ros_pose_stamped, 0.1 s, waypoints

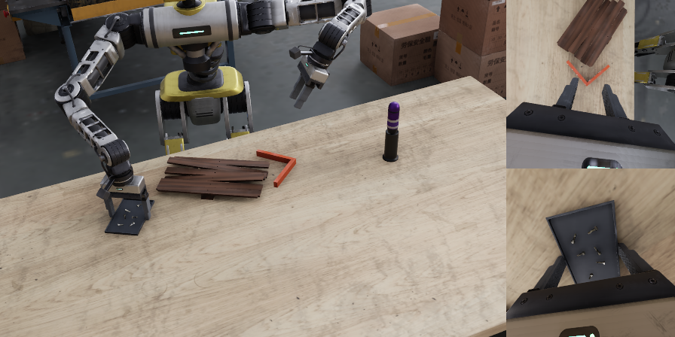R 551 -220 14, 1 0 -100, -27 -96 0, 96. L 385 282 230, 4 -50 -87, -100 -9 0, 45. Base. Camera 1942 86 1139, -81 3 -59, 9 99 -7
right_pose: {position: {x: 0.5514, y: -0.2204, z: 0.0140}, orientation: {x: 0.991, y: -0.137, z: 0.003, w: 0.001}}
right_gripper: {position: 0.0958}
left_pose: {position: {x: 0.3853, y: 0.2823, z: 0.2305}, orientation: {x: 0.714, y: -0.651, z: 0.190, w: 0.175}}
left_gripper: {position: 0.0453}
base: {forward: 0.0000, left: 0.0000, turn_left: 0.000}

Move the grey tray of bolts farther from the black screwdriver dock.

right_pose: {position: {x: 0.5517, y: -0.2204, z: 0.0139}, orientation: {x: 0.991, y: -0.137, z: 0.004, w: 0.001}}
right_gripper: {position: 0.0798}
left_pose: {position: {x: 0.3848, y: 0.2825, z: 0.2307}, orientation: {x: 0.711, y: -0.655, z: 0.189, w: 0.175}}
